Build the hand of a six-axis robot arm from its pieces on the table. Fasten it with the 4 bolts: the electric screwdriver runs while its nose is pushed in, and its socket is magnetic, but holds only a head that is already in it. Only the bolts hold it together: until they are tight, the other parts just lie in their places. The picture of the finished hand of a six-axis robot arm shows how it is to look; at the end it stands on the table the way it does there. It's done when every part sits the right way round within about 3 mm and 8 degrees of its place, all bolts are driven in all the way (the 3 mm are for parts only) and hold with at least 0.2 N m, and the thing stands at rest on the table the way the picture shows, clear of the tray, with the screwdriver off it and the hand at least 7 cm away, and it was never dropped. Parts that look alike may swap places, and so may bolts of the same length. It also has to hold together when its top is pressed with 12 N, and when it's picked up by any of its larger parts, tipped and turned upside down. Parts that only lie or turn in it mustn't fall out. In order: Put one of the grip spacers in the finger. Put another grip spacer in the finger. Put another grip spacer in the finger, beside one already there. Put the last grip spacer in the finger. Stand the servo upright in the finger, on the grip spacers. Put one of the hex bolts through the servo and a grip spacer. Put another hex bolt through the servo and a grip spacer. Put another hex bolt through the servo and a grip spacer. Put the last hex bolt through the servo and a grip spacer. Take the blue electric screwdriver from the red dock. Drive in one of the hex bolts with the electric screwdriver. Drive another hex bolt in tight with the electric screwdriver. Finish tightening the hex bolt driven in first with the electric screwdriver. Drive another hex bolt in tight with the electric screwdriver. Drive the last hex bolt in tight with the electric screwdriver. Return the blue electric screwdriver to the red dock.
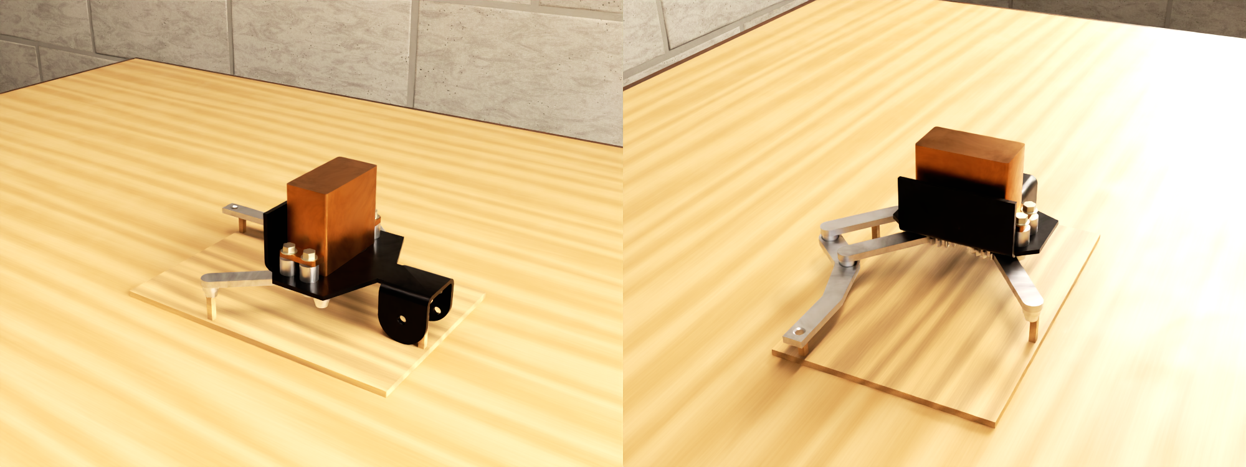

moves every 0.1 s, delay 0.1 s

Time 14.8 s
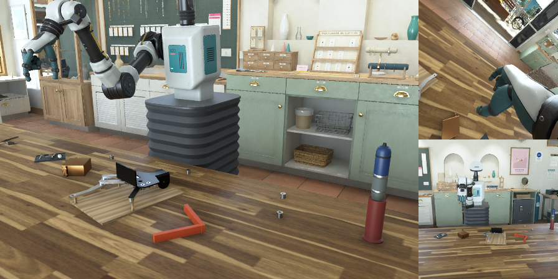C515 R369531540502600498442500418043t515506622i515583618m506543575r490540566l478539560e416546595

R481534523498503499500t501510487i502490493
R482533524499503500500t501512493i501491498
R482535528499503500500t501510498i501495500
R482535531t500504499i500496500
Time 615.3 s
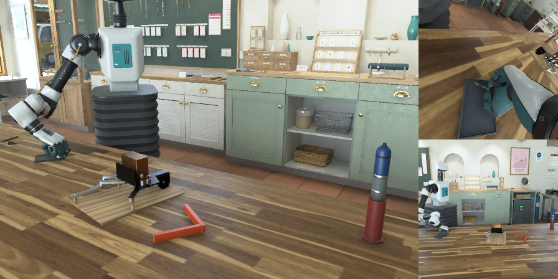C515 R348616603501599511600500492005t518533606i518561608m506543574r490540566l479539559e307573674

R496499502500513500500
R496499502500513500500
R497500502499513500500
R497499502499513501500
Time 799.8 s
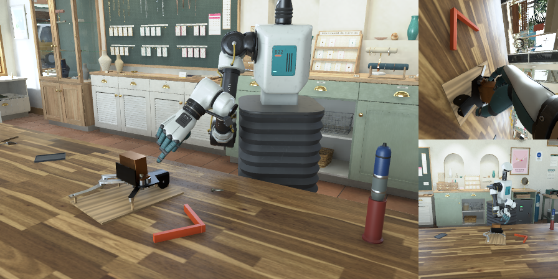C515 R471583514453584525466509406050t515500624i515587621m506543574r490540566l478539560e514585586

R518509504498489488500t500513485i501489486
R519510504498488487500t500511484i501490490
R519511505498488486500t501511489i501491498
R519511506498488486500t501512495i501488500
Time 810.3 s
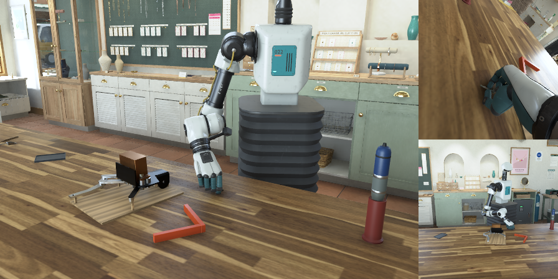C515 R506617521510599503530500405000t518538605i519555607m507545565r490542557l479541552e500585619

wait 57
R501498500t500504499i501496498m500500499
R501493500r500501499l500500499
R501485500
R500475500t501505498i501496498m500500499l500501499
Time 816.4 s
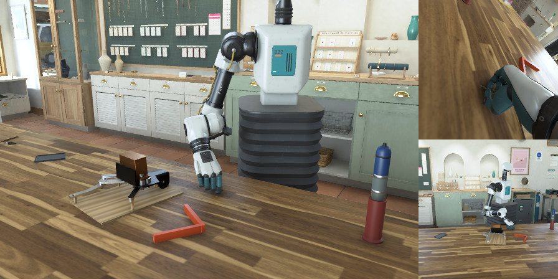C515 R506616521510599503530500405000t518539606i519555607m507545564r490543557l478541552e499585619

R500466500
R501458500r500500499
R501453501i500495498
R501451502
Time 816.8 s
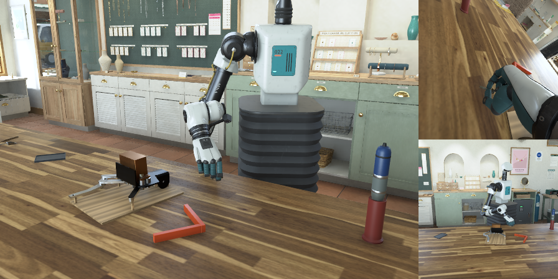C515 R506601521510600503530500405000t518539606i520555607m507545563r490543556l478542551e490582615

R501451501
R500451501
R499452499
R498455496500501501500
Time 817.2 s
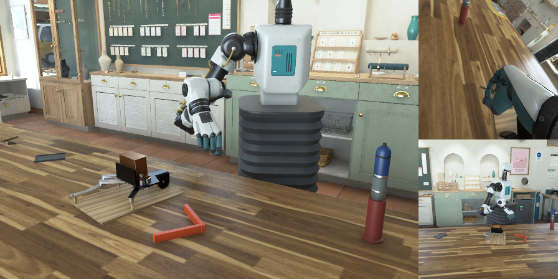C515 R505581521509600503530500404000t518539606i519554607m507545563r490543556l478542551e474572608

R495461492498503502500t501505497
R487470486496506504500
R478480481494510506500
R471489476492513508500
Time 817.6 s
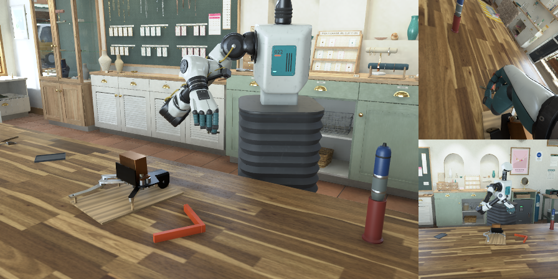C515 R500567517505600498523497403000t518539606i519554607m507545563r490543556l478542551e468566600

R467495476491514509500
R465495478491514510500
R464495480492514511500
R464496483494514512500
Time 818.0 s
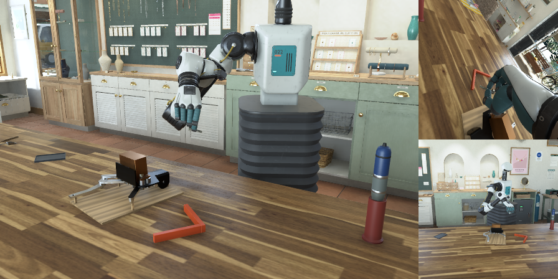C515 R485564507491599487505487401000t518539606i519554607m507545563r490543556l478542551e474570596

R465498486495515513500t500505498
R465498489496515514500
R468497492497514515500
R472497495498514515500i501495497
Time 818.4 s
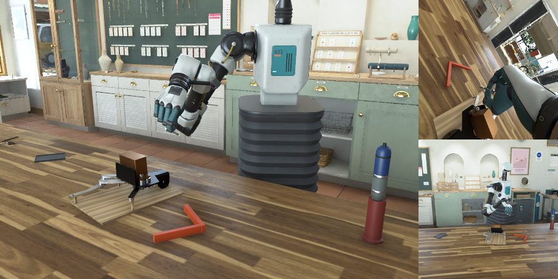C515 R469563501471594484487480403000t518539606i519554607m507545563r490543556l478542551e482575590

R475497498499514515500
R477496500501513515500
R479495502502513516500
R481495503503513516500
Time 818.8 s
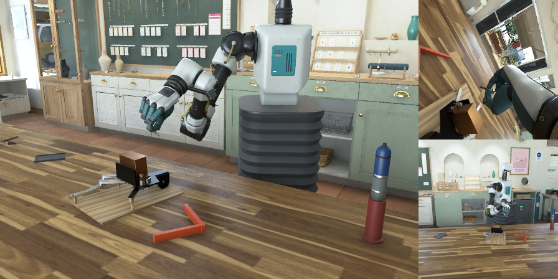C515 R458561500450586491473475407000t518540606i519554607m507545563r490543556l478542551e492578585

R484494504504512516500
R487492505505511516500
R491491505506511516500
R496490504507511516500
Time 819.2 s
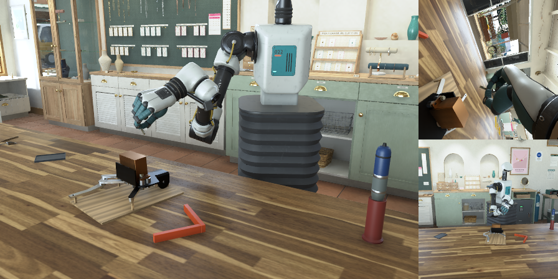C515 R450559502432573506463473411000t518540606i519554607m507545563r490543556l478542551e500579579

R500489504508510515500
R503488504508509515500t501505497
R505487503509509516500
R508486502510508515500
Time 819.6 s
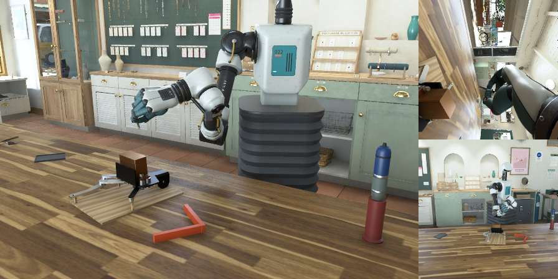C515 R449554504420555524456474414000t518540606i519554607m507545563r490543556l478542551e509579574

R511484501510507515500
R513483501510507515500t501505498
R515485500510507515500
R514491499509506513500
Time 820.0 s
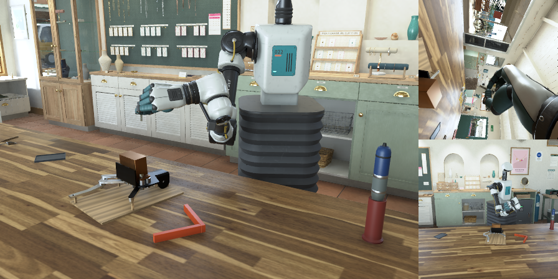C515 R454547505414532540452477415000t518540606i519554607m507545563r490543556l478542551e516579570

R511502499508505511500
R507518500505503507500
R505531501503502504500
R503540501
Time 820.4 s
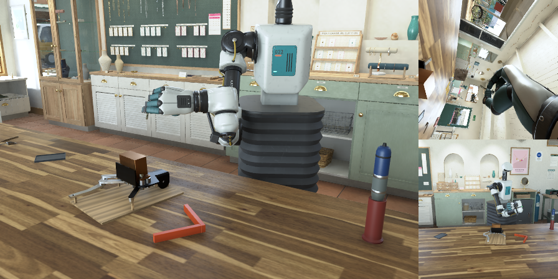C515 R458550504413516547450479416000t518540606i519554607m507545563r490543556l478542551e519580572

R503543501500500501500
R502542501
R502537502
R502526502
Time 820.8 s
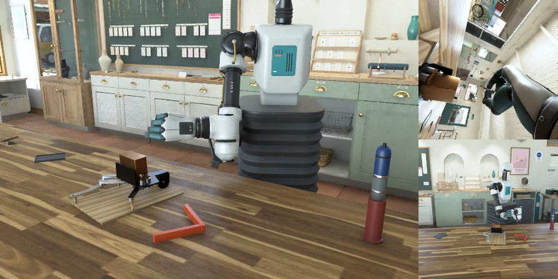C515 R458569504413515548450479416000t518540606i519554607m507545563r490543556l478542551e520583578

R502516501
R502506501
R501500501
R501498501
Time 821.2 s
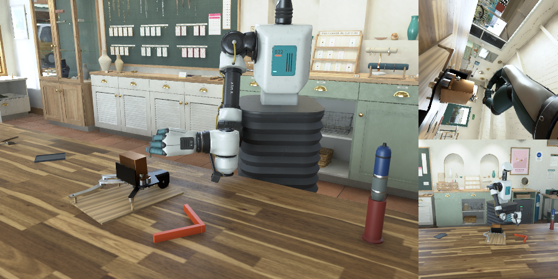C515 R459575505413515548450479416000t518540606i519554607m507545563r490543556l478542551e520583579

hold
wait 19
R500501502501500499500
R497506504502499498500
R495512506503499498500
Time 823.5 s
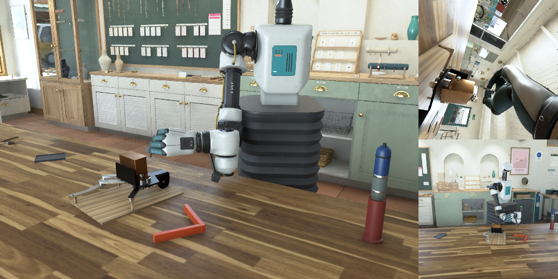C515 R458576505413515548450480416000t518540606i519554607m507545563r490543556l478542551e520584580

R493518506502499498500
R494520505501499498500
R495518505
R497514505
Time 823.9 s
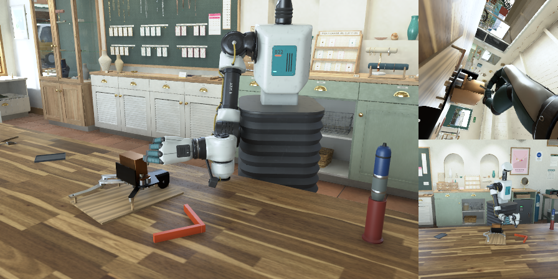C515 R455584507413517547451484414000t518540606i519554607m507545563r490543556l478542551e518585583

R497510505
R498506504
hold
R500499501
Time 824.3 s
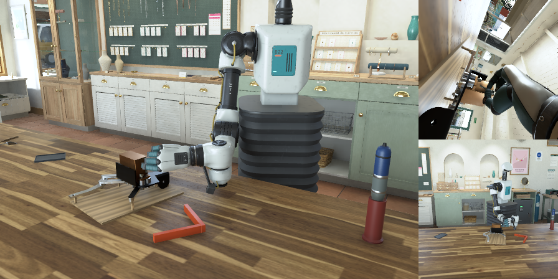C515 R454589508413517547451484414000t518540606i519554607m507545563r490543556l478542551e517585585

hold
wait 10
Rt500504498
hold
hold
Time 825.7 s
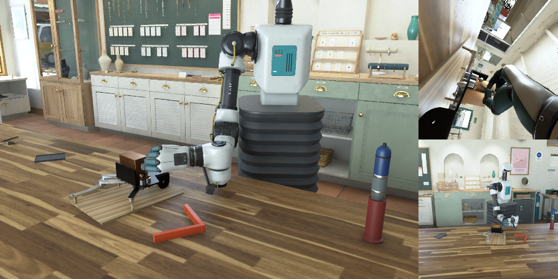C515 R454589508413517547451484414000t518540606i519554607m507545563r490543556l478542551e517585585

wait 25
R502499500
R503501500500499499500
R503502500
R502501500500499499500
R500501500
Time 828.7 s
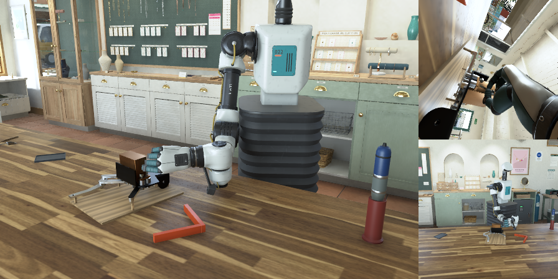C515 R454590508413518546452484414000t518540606i519554607m507545563r490543556l478542551e517585585

R500501501
hold
R502500501
hold
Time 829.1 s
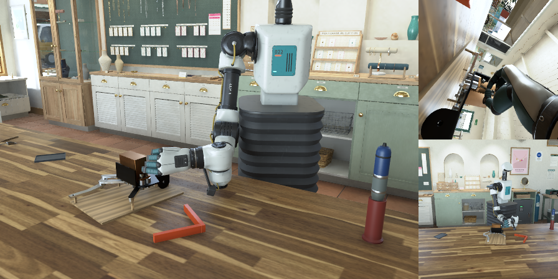C515 R454591508413518545452484414000t518540606i519554607m507545563r490543556l478542551e517585585

R503499502
R502499502
hold
R501499502
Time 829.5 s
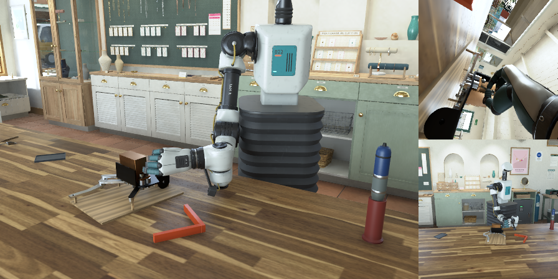C515 R455591508413518545452485414000t518540606i519554607m507545563r490543556l478542551e517585585

R502498503
R502498503
R502499503i501494497
hold
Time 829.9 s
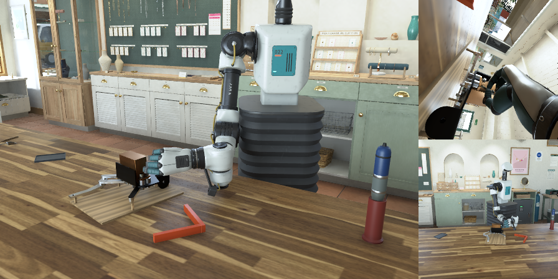C515 R455591509413518545452484414000t518540606i519555607m507545563r490543556l478542551e518586586

R502499501
R502499500501500499500
R501499500502500498500
R501499500502500498500
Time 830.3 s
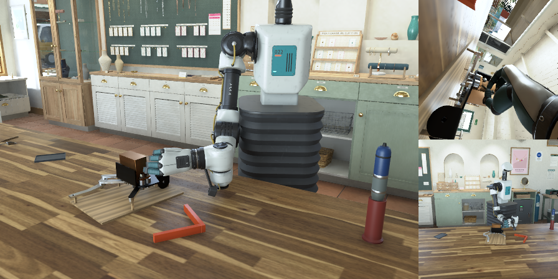C515 R455592509413518546452486414000t518540606i519555608m507545563r490543556l478542551e518586586

R500499500502500498500i501494496
R500499499502500498500
R499498499502500498500
hold
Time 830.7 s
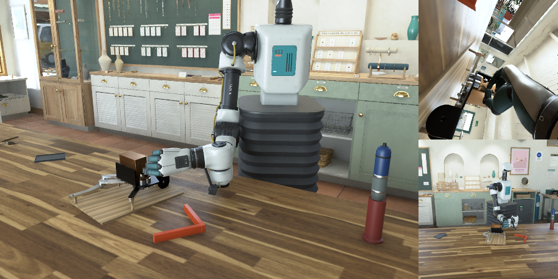C515 R455592508414519546451490413000t518540606i519554607m507545563r490543556l478542551e518585585

hold
R501498501
hold
hold
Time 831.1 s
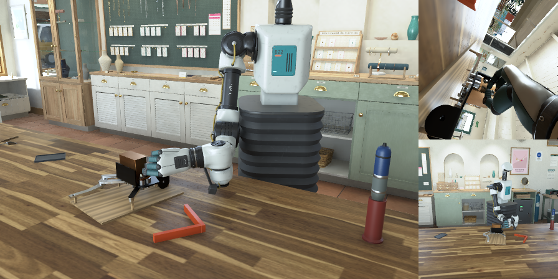C515 R454592508414520546451491413000t518540606i519554607m507545563r490543556l478542551e518585585

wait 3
R500498500501500499500
R500498499502500498500
R499498499503500497500
R499498499503500497500
